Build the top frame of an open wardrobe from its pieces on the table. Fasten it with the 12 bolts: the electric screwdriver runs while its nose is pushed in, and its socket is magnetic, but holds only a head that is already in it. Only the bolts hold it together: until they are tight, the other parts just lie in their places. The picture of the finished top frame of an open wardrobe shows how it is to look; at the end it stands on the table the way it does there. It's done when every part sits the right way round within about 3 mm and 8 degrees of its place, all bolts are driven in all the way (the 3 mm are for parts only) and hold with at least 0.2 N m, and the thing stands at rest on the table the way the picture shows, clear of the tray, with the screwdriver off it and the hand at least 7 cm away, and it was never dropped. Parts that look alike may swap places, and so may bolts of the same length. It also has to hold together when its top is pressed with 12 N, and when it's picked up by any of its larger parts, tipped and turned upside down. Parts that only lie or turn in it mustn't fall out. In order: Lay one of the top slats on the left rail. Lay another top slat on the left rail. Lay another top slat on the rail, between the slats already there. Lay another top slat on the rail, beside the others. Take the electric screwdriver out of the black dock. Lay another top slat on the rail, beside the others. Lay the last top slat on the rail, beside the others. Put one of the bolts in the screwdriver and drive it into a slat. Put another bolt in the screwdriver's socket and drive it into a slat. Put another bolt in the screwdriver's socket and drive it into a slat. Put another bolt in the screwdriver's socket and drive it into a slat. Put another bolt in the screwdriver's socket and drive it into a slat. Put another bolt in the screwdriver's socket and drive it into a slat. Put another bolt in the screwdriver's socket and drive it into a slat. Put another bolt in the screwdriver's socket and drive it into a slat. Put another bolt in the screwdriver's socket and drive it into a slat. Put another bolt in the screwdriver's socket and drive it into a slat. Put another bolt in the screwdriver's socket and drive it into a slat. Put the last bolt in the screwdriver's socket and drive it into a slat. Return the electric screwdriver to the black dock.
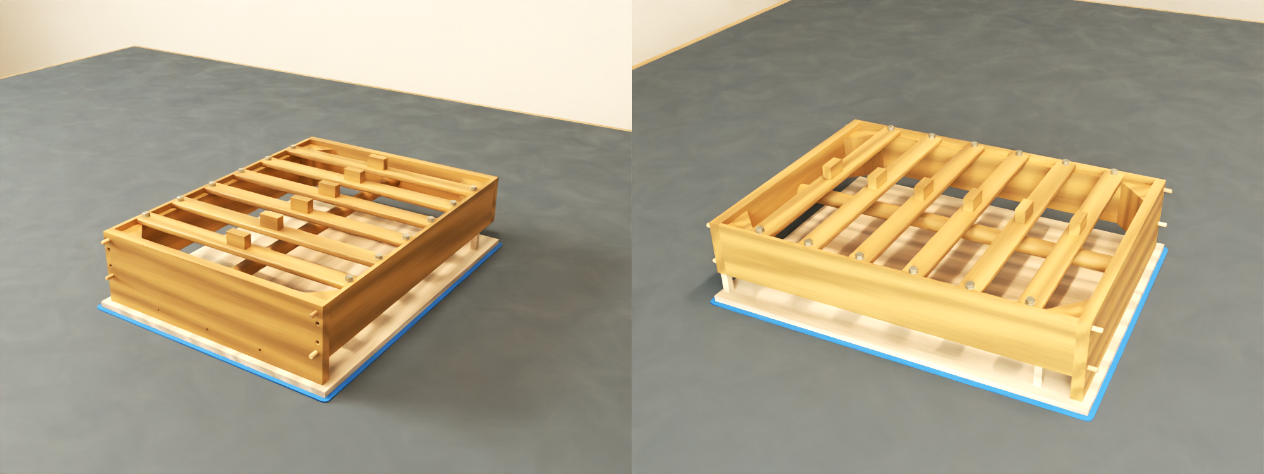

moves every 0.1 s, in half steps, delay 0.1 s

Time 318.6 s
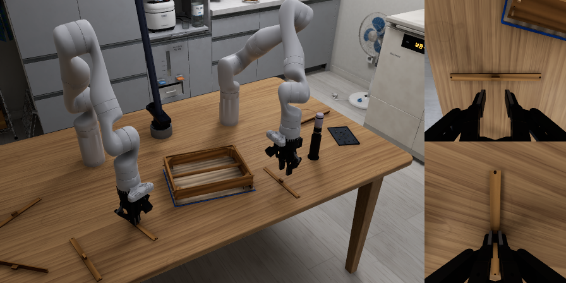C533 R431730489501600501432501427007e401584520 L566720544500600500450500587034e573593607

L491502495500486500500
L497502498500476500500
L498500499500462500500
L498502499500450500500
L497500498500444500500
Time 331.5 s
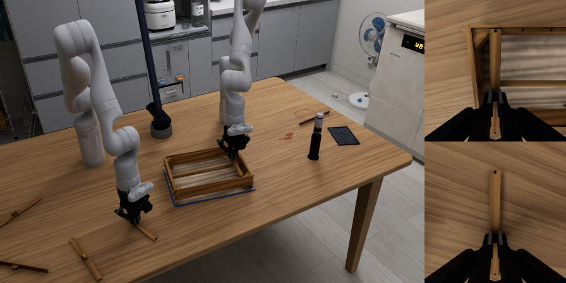C533 R431730489501600501432501427007e401584520 L517713556499600506404501472007e532577604

L502502497498500499500
L501504498496500500500
L500504500494500499500
L500504500494500499500
L500504500497500498500
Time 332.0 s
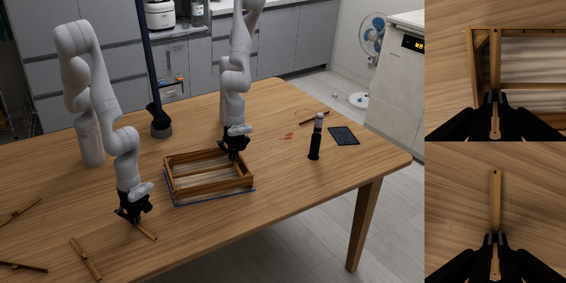C533 R431730489501600501432501427007e401584520 L517714555500600503404501472007e531576605

L500504500497500498500
L499502502
hold
hold
hold
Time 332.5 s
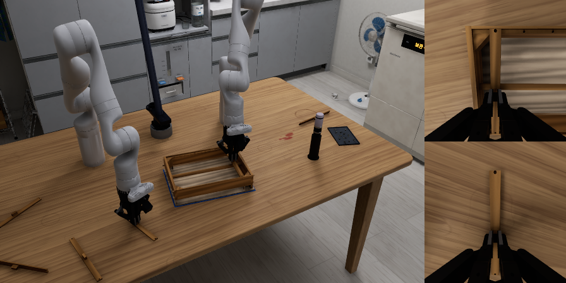C533 R431730489501600501432501427007e401584520 L517714556501600501404501472007e530575605

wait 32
L500500500500500500515
hold
hold
hold
L501492498
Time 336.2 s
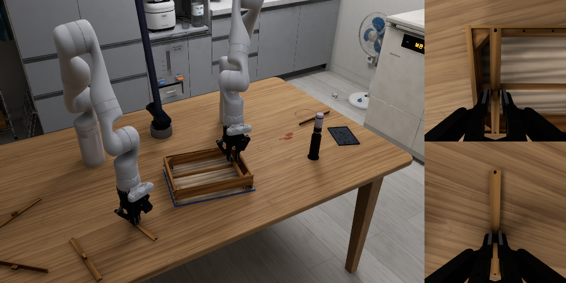C533 R431730489501600501432501427007e401584520 L517714556501600501404501472022e530575605

L501474498
L509460509500498500500
L520456530502492501504
L533468548505482503503
L539480561507472504500
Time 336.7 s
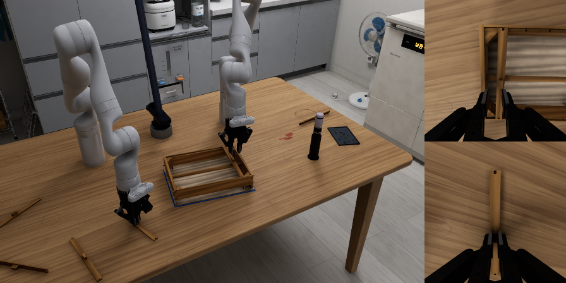C533 R431730489501600501432501427007e401584520 L520706561500600502406500466026e532570615

R500492500 L545494571510460506500
R500476500 L548500575513448505500
R502456501 L546506574516442504500
R502440501 L544510573519440504500
R507432504500502500500 L544512573520440502505e525502509
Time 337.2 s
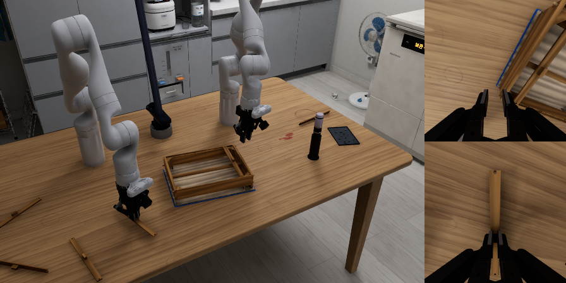C533 R431722489501600500432501427007e398580525 L532706580493599512431504427025e535568622

R514432512 L545512571520442502500
R524440523502504501500 L545512571521442500500
R533446532502506501500 L547510572523442497500
R540458538502506501500 L546512574524442495497
R547466542500508500500 L547512572524444495500
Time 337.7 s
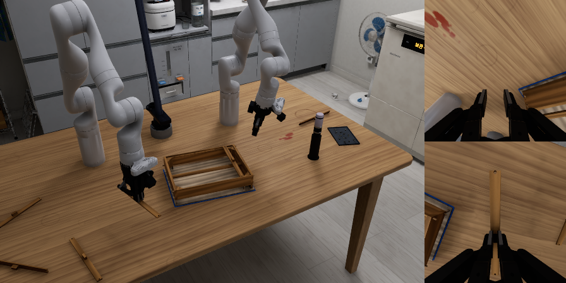C533 R438706496501600501429501430007e397573536 L545709599484596524479521404030e541569623

R550478546502510501500 L547512572524444493500
R550484546502512501500 L548512570525444491500
R551492549502514501500 L552512568528446490507
R553496548500514500500 L556512563529446489500
R552498550501516503500 L560512561528446486500
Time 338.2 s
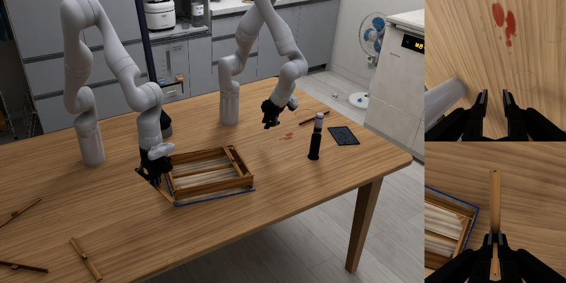C533 R452703508501600501421501439007e404572543 L558712618475590536530542414035e549573618

R552500547502516501500 L564514558529448484500
R552500547502516501500 L568512554531450485500
R551502549502518501500 L570512551532450483500
R552500550502518501500 L572512547533450482500
R551500549502518501500 L573512541533452482500
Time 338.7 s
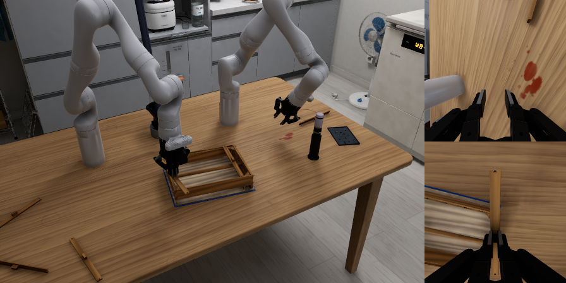C533 R465702521499600503412501452007e413573548 L576715632468583546570553453034e560583608

R552500550502516501500 L576512536534452480500
R554498551502514501500 L578512532535454478500
R552500550502514501500 L577512529538456477500e555576459
R551500549502514501500 L578512528538456477500
R553502548500510500500 L579514526536456477500
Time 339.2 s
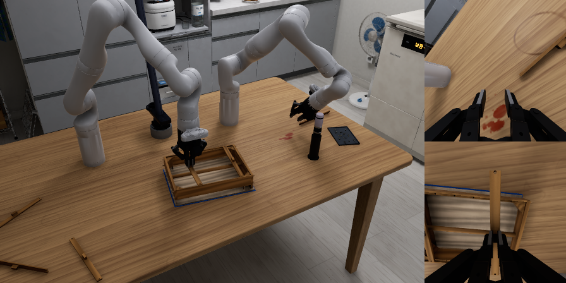C533 R479702534499600504406500465007e422576553 L596718640461573556590544505034e574602598

R555502549500508500500 L582514525537458475500
R552508550502508501500 L581514522540460474500
R553512548501506498500 L581512522540462474500
R545520543501504498500 L579514526534466476500
R535522536 L577518529530472480500
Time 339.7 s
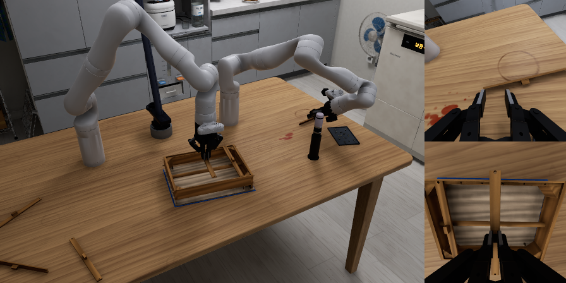C533 R493705547499600505404500471007e431580559 L618721647455563564587513548034e589627593

R522522522500502500500 L566524534522482485500
R512522511 L547528535512490491500
R505518503 L526524531506496494500
R501514503 L508518523
R500508500 L500510509500500500500
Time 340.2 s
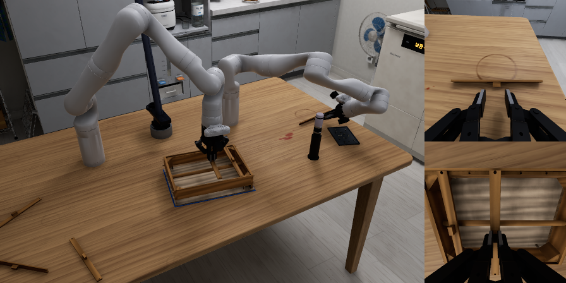C533 R496710550499600505404500472007e436583560 L629726655454559566582500557034e598640597

hold
R500500500
hold
hold
hold
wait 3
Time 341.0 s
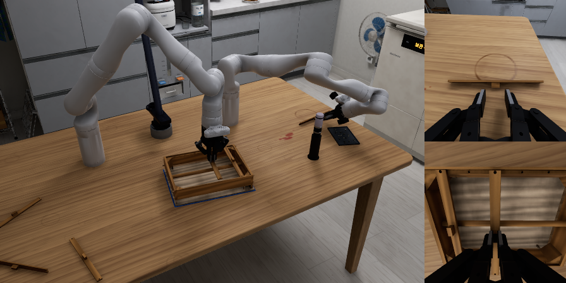C533 R496711550499600505404500472007e436584560 L628727655453559566582500557034e598641597

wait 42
R500502500 L497504505
R498506499 L492510514
R498510499 L488516518
R498510499501500498500 L489516517
R501506498 L490512513500502500500
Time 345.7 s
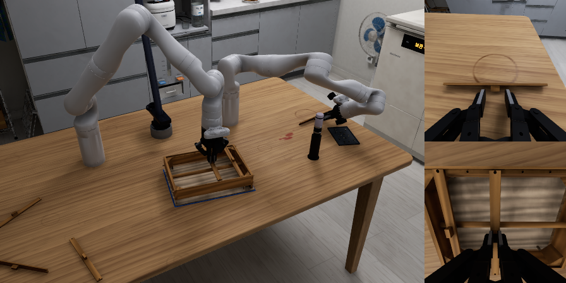C533 R496712550499600505404501472007e436584559 L626730658453559566582500558034e598641597

R502502497 L492508510
R502502497498500499500 L494504506
R499504497496500500500 L497500505
R500506500494500499500 L497498505
R500506500494500499500 L496496507
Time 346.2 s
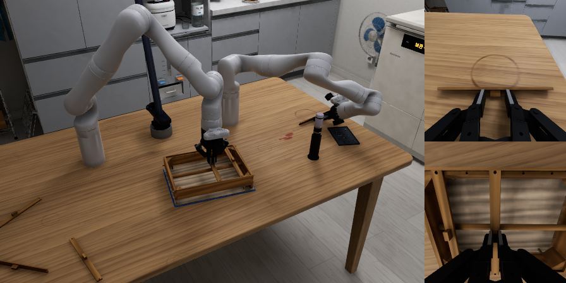C533 R496713550500600503404501472007e437584560 L625731661454559567582500557034e597640597

L496498507
R500504500498500499500 L494498506
hold
L499498502
hold
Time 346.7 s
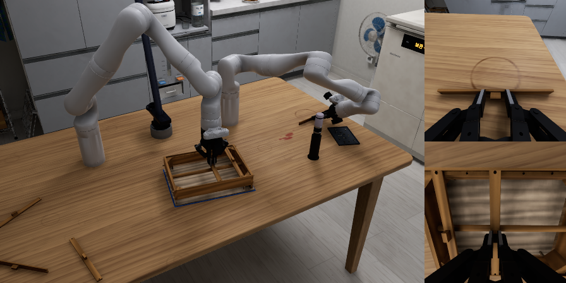C533 R496714550501600500404501472007e437584562 L624730662454559567582500557034e597639597

R500502500500500500500 L501500498
hold
L501502498
hold
hold
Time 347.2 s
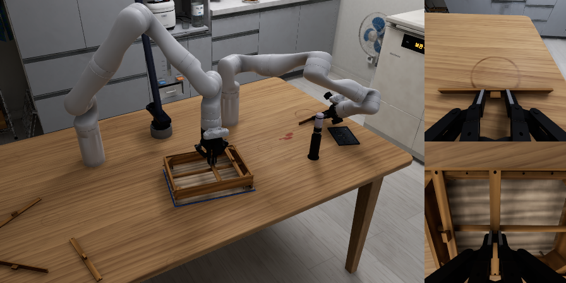C533 R496714550501600500404501472007e437584562 L624730662454559567582500557034e597639597

L500500500500500500466
hold
hold
hold
hold
hold
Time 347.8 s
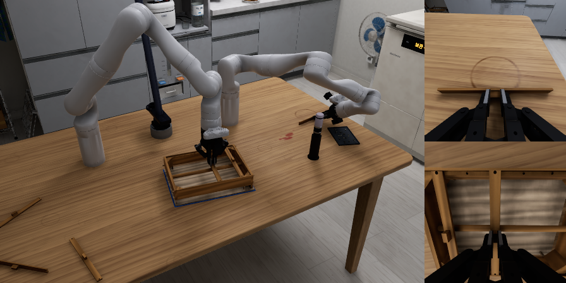C533 R496714550501600500404501471007e437584562 L624730662454559567582500557017e597639597

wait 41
R500502500500500500515
hold
hold
R500500500
R500492500 L500494500
R500478500 L500478500
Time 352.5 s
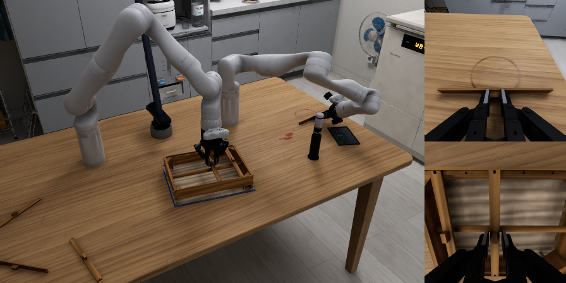C533 R496714550501600500404501472022e437583562 L624730662454559567582500557017e597639597

R496464495 L500454500
R483456481 L496426495
R468460466 L483410490497500501500
R452474455 L462408479494502503500
R444486448500498500500 L440422469491504509500
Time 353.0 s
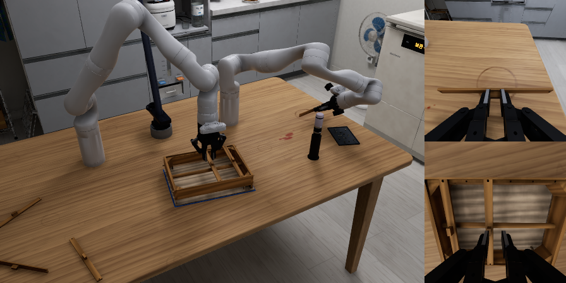C533 R492706546501600500404501472022e431579561 L623716661454559566583501556017e593628597

R441494442500496500500 L420442458487508511500
R443498443 L407462453483510514500
R442504445501496503500e466490467 L400482449477512517500e433422502
R442506445499494502500 L399494446471514518500
R443506443500494500500 L399498446466516520500
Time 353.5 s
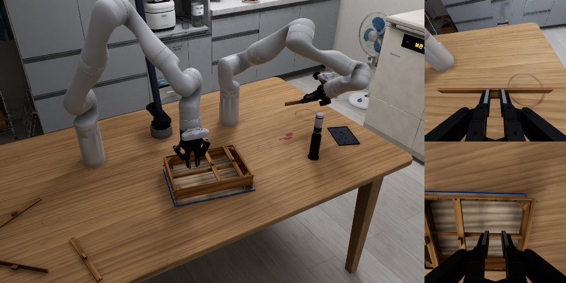C533 R476705530501600500405501468022e419574553 L599703649453565560586520547017e572602595

R443508443500494500500 L400500445463520521500
R443508443500492500500 L402502441458522522500
R444506444500490500500 L407502432453526522500
R441508442500490500500 L418500420451528523500
R441510442500490500500 L436500409450530520500
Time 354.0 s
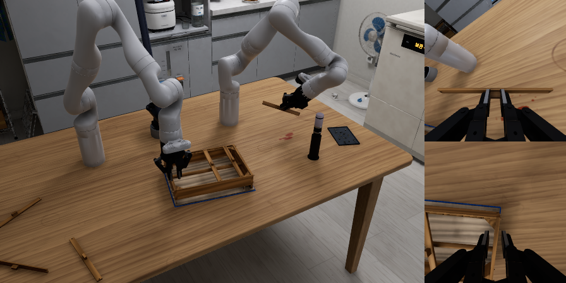C533 R461706515501600500408501461022e410573545 L573703632450574544586549515017e558585604

R443508443499490502500 L467500404448530519500
R442506445499490502504 L489500400449530517500
R442508445500490500500 L501500395448530515500
R441508442500490500500 L493502393448532512500
R443508443500490500500 L471502399448532512500
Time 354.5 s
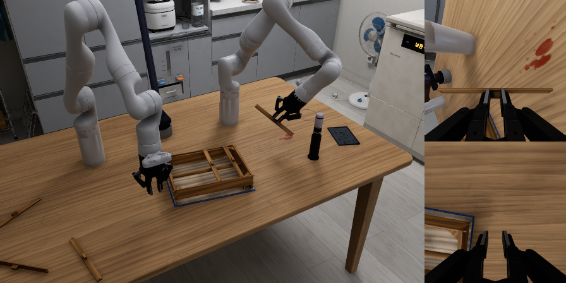C533 R445709500501600500412501452026e403574537 L566703606447582523574557466017e558581610

R443508443500490500500 L445502405447532509500
R443508443500490500500 L430500411447532505500e486474533
R443508443499490502500 L422500418448532503500
R441508442499492502500 L417498424451530502500
R442510445500492500500 L412500428453528502500
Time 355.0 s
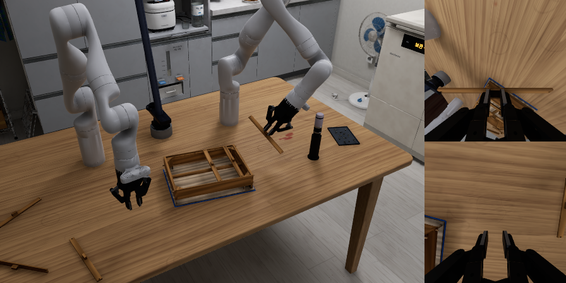C533 R430711484500600500417500444026e395577528 L549703583445584501553536423017e554576616

R442510445500494500500 L412498433457524499500
R444508444500494500500 L411498434463522497500
R443510443500494500500 L411500434468518496500
R442508440 L411504434474516497500
R443510443500496500500 L416508437479512497500
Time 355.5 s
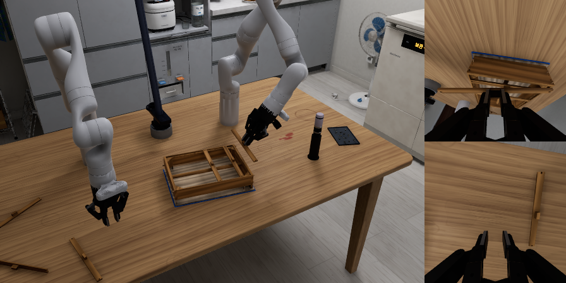C533 R414713469501600500421501439026e386581520 L525704565445582486534507406017e548574617

R442514445499496502500 L425514445483508497500
R443520446 L444522457487504499500
R450526449500498500500 L464524471491502500500
R462532461 L481524485
R477532476 L493520492
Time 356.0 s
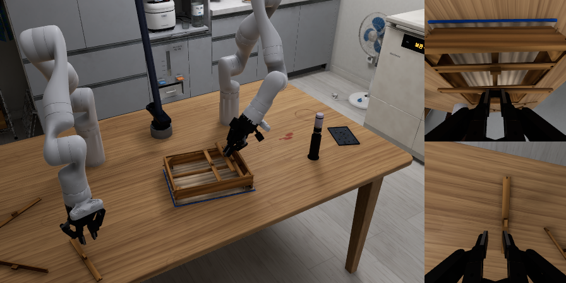C533 R400718455500600501422501437026e379588510 L510708554445581480528495404017e547576610

R490524490 L499518497
R496514495 L501512498
hold
hold
R500500500
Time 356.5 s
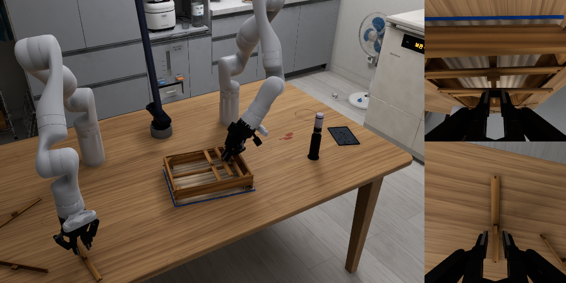C533 R398723453500600500422501437026e379590508 L509711553445581479528495404017e548578608

hold
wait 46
R500510500 L500502500499500502500
R497522501 L500506500500502504500
R496530503 L500508500500502504500
R500526500 L500508500
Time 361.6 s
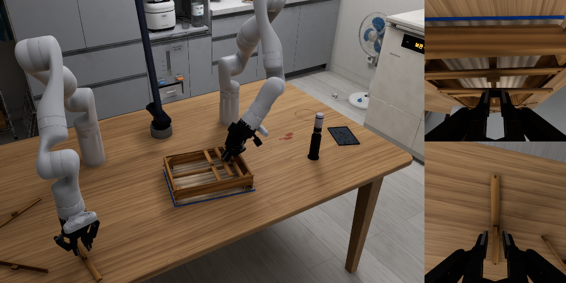C533 R397726453500600501422501437026e379592506 L509712553443580480528495404017e550580607

R501520498 L498506503
R502516501 L497504505
R499508502 L498502503502498501500
R500502500500500500474 L502502501503500502500
L500506500506500501500
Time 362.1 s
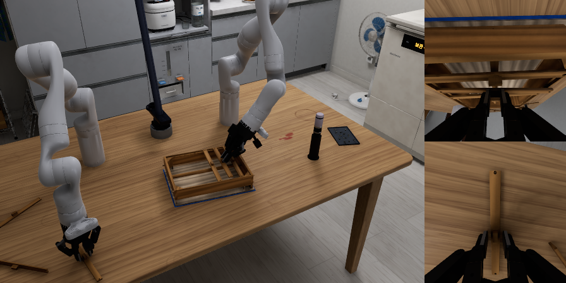C533 R397730453500600500422500437026e380594504 L509713554443579480528496404017e551580607

L500506500506500501500
L498504499505500503500
L500504500
hold
hold
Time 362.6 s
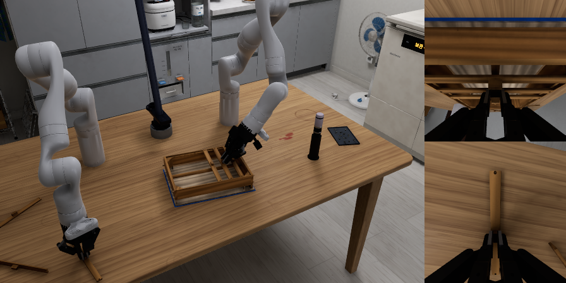C533 R397730453500600500422500437007e380594504 L509714554441579483528500404017e551582604

hold
hold
L501500498
hold
hold
hold
hold
hold
L500500500
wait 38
L500500500500500500515
L500500500500500500513
hold
hold
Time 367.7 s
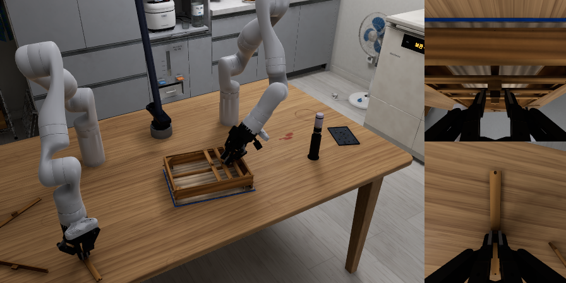C533 R397730453500600500422500437007e380594504 L509714553441579483528500404030e551582604

R500498500 L500498500
R500484500 L500486500
R500466500 L500470500500500500504
R503438502 L509450505
R509418509 L522438514498498499508
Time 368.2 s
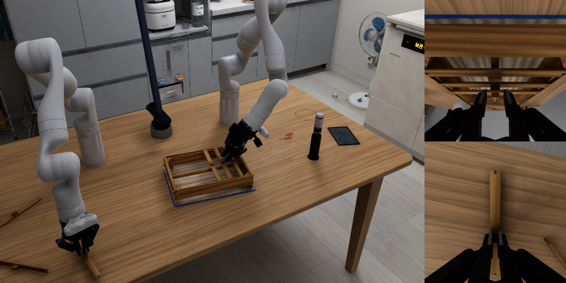C533 R398723453500600501422501437007e379590508 L510709554441579483528500404033e548578608

R524406523 L544442524498494499500
R540416543500502500500 L558456535498492499505
R556438561502504501500 L571472542496488500500
R565456568502506501500 L573482545493484501505
R572476577502506501500 L578494546493480501500
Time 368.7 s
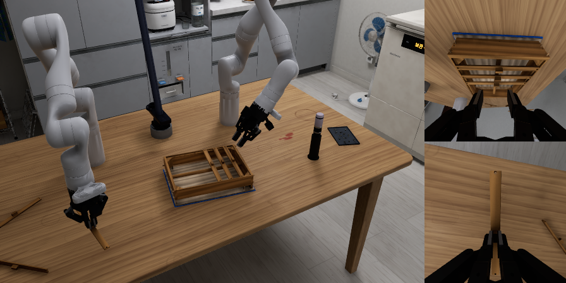C533 R409704465500600500420501439007e383578523 L525698563444579474537496407048e548570624

R576488581502508501500 L576498545490476501504
R575498583502508501500 L578500545487472502500
R574500580502510501500 L579500544486468504500
R575500579502512501500 L577500543483466506500
R574500580502512501500 L574502544481464510509
